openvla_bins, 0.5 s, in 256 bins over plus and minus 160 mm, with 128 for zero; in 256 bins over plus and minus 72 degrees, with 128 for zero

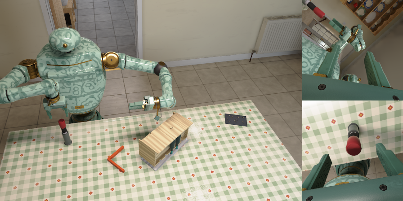R -520 84 1483, -1 75 66, -98 13 -15, 79. L -108 32 1439, -98 13 -16, 12 -31 -94, 44. Base. Camera 1318, 1 -74 -67

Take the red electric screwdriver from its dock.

128 137 142 128 128 128 167 128 128 128 128 128 128 102 128 128 128
